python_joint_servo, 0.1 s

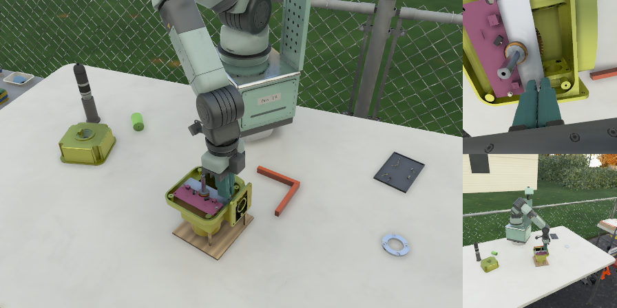R joints -27 54 45 102 -50 45 -24, 255 397 152, -2 4 -100, -86 -50 0, 6. Camera 514 995 810, -32 -69 -65, -91 42 0
arm.servo_j([-0.463, 0.934, 0.794, 1.782, -0.868, 0.787, -0.411])
arm.gripper.move(0.006)

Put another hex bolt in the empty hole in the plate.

arm.servo_j([-0.465, 0.938, 0.790, 1.782, -0.872, 0.783, -0.408])
arm.gripper.move(0.000)
